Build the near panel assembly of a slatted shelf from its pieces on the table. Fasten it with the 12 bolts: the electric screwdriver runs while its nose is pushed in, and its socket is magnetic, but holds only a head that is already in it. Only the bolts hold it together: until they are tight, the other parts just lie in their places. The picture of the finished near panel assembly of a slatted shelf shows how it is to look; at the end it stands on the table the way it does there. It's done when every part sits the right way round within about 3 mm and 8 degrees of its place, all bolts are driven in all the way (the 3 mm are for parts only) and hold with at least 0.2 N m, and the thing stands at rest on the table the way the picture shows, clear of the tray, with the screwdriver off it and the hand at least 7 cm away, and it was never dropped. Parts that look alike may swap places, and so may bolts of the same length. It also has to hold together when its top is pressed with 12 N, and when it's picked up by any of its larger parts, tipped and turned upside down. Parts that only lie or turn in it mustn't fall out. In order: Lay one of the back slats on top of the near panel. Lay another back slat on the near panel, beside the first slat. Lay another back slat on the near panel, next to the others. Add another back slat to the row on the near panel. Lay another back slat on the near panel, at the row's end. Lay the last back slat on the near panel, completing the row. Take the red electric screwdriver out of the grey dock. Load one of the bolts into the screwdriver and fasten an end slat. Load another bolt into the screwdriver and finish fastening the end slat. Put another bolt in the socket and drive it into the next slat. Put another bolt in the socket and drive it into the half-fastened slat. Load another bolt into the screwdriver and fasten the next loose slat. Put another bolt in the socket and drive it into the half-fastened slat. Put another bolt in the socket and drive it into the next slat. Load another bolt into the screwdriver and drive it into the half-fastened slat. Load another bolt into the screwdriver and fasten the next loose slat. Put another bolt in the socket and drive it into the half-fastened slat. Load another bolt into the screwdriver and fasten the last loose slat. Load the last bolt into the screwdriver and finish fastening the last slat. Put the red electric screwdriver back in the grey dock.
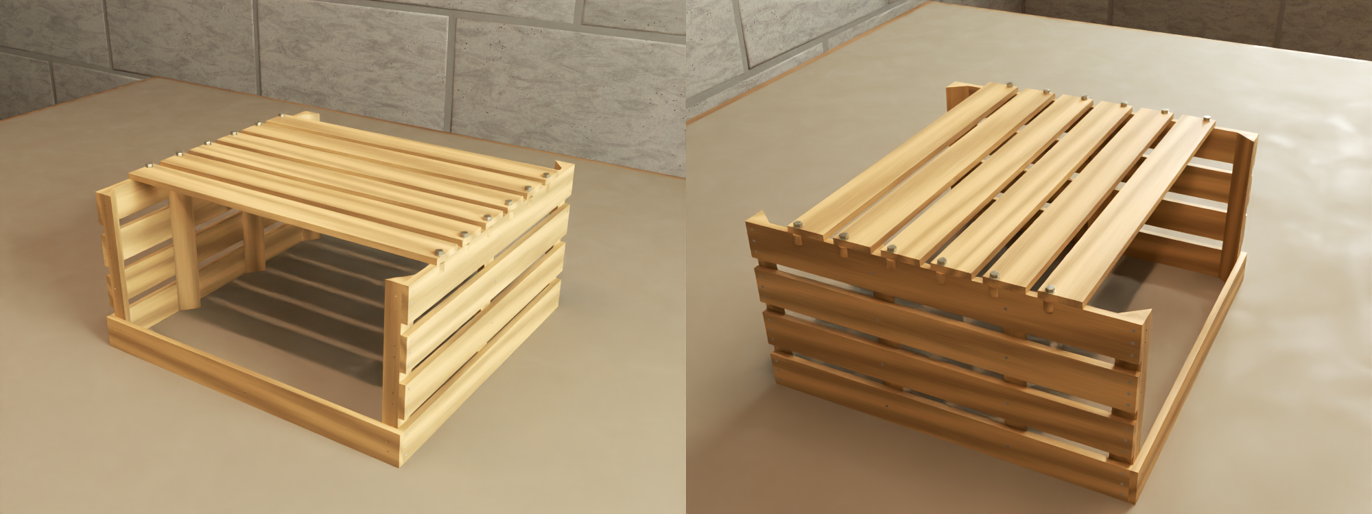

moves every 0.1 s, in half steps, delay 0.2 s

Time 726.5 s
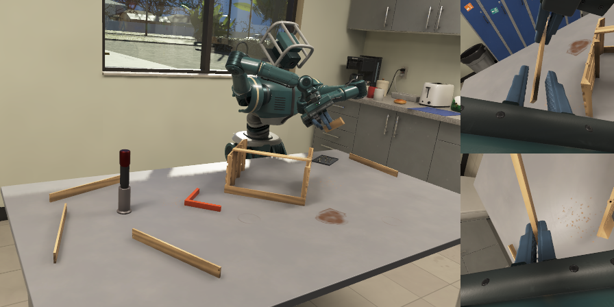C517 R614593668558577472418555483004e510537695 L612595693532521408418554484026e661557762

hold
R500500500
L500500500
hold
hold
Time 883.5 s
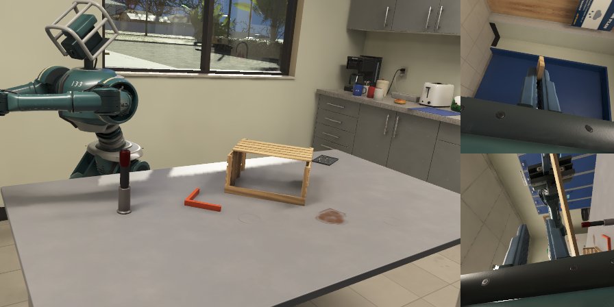C517 R282571576578483439513599488025e240600681 L288577538401514503486401509005e412567566

B485502547
B481502558
B478502566
B477503572
L502500501 B476503575
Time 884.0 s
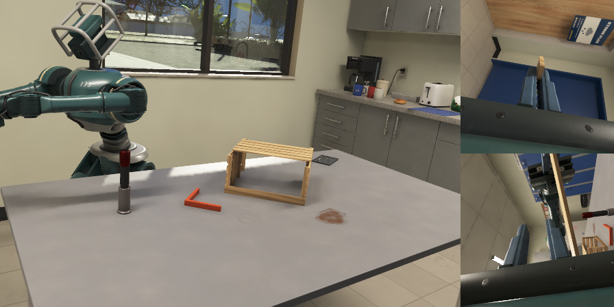C517 R306571570587483453514599491025e249600665 L319578533402514486485401507005e439567584

B476502576
B476502575
B477502572
B479502565
B482502556
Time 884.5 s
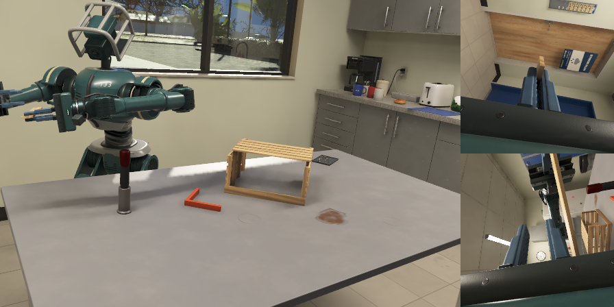C517 R349570570596483479516599495025e267600645 L371577538410514460483401502005e473567620

B485502546
B489501535
B493501522
B498501510
B500502504
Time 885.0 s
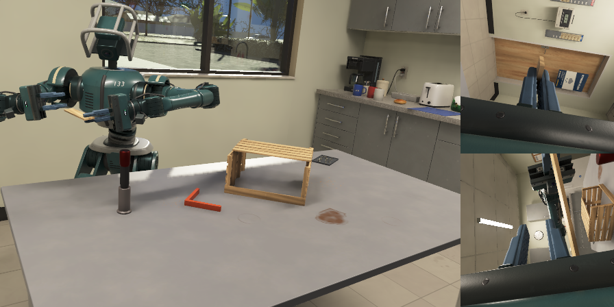C517 R376570576598483496517599498025e280600636 L403577548418514444483401500005e487567643

B501505505
B500509509
R502500501 B500513514
B500517518
B501521522
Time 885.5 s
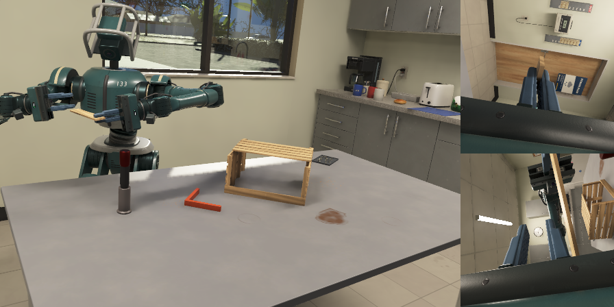C517 R382570576599483499517599498025e285600633 L410577549420514442483401499005e492567647

B501524525
B501526528
B501529531
B501532534
B501534536
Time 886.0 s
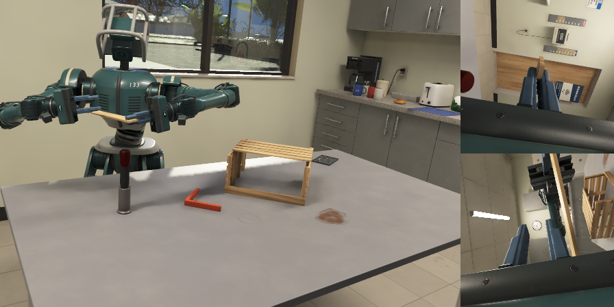C517 R406571577598483508517599500025e307600624 L437577552425514435483401497005e511567658

B501536538
B500537539
B500538540
B501539541
B501539542
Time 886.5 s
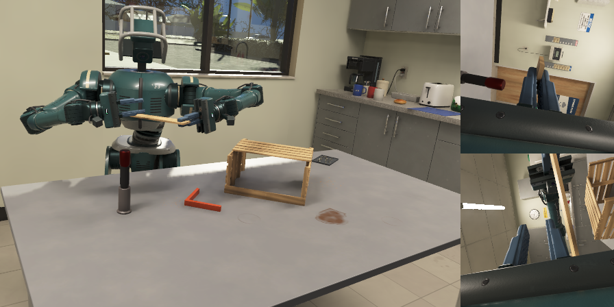C517 R444571582596483522517599502025e339600615 L478578562435514425484401495005e537567678

B501539542
B500538541
B501537540
B501536539
B501535537
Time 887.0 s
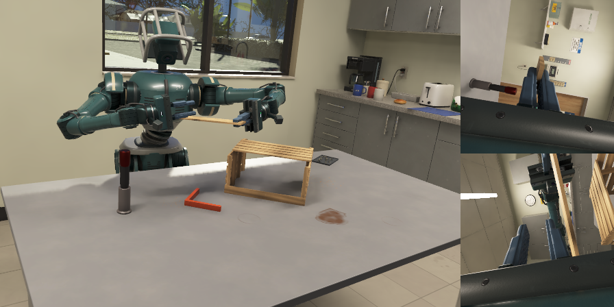C517 R484571594592483537516599505025e375600610 L521578580448514416485401493005e561567703

B501533534
B501530532
B501528529
B500525527
B500522523
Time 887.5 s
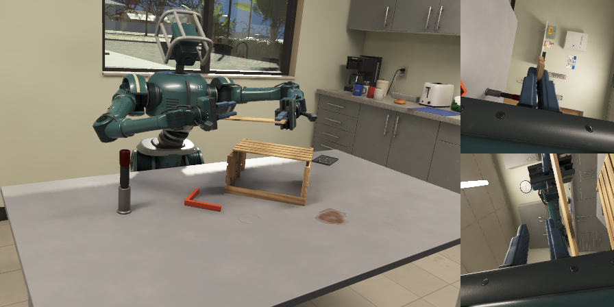C517 R517571609586483548516599507025e405600611 L555578600459514410486401491005e578567726

B501518519
B501514515
B501511512
B500507508
hold
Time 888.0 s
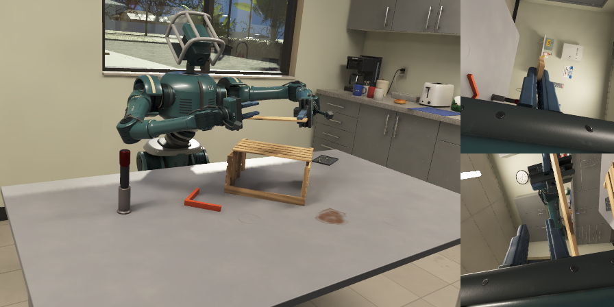C517 R534571620582483554515599508025e421600613 L573578613466514407487401490005e585567739

hold
hold
hold
hold
hold
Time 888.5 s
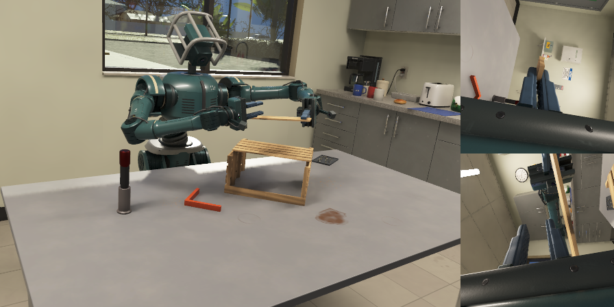C517 R536571621582483555515599508025e422600613 L574578615467514407487401490005e586567740

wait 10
R500502500
R500506500 L498502499
R497518496 L497506496
R497534492500502500500 L496512494500502500500
R495550488 L497518489500504500500
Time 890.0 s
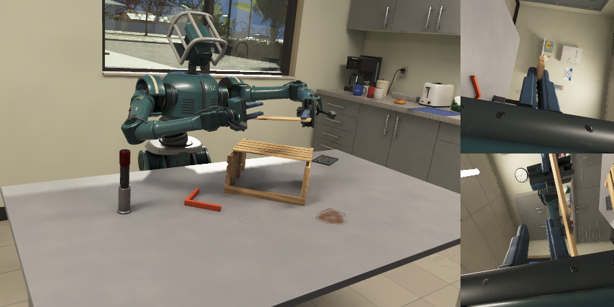C517 R536572621582483555515599508025e422601613 L574578615467514407487401490005e586567740

R495558488500502500500 L496522487
R494558490500502500500 L494522486
R496554491500502500500 L496518487
R497538492 L497512492
R498520495 L498506495500502500500
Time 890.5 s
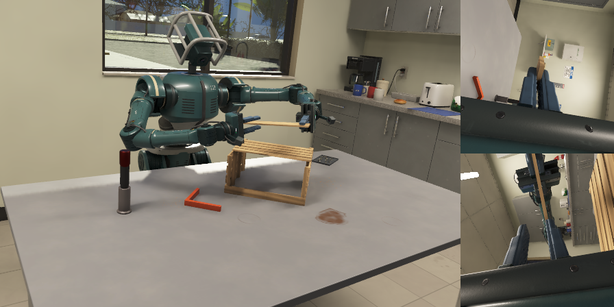C517 R534586618583483553515599508025e420608616 L573583611465514407486401490005e586571736

R498508499 L499502497
hold
hold
hold
hold
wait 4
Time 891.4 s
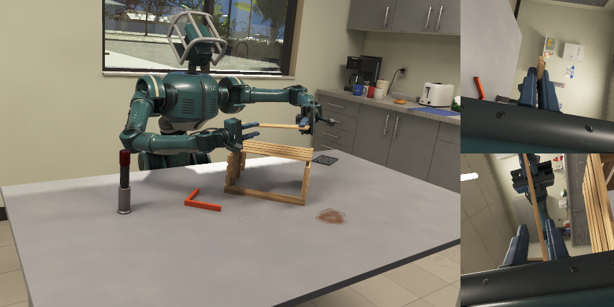C517 R534589617583483553515599508025e420610616 L573584611464514408486401490005e586572735

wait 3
R501500503
R504498505
R515498510
R527496518500502500500
R531494523
R529492522
R526492520
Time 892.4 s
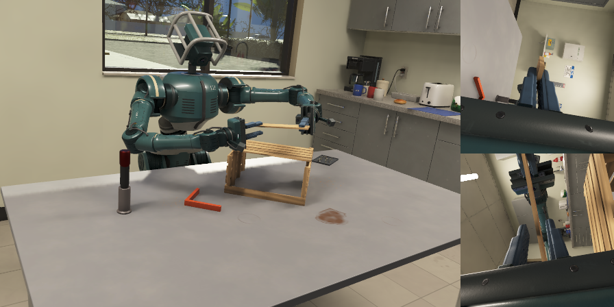C517 R539589621583483553515599508025e423610616 L573584611464514408486401490005e586572735

R521494515
R515496510
hold
R502500501
R500500500500500500475
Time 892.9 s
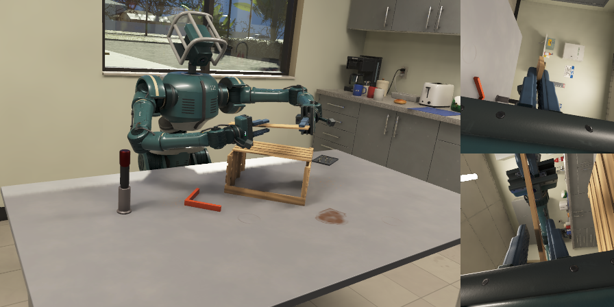C517 R544587624583483553515599508025e427609617 L573584611464514408486401490005e586572735

hold
hold
hold
hold
hold
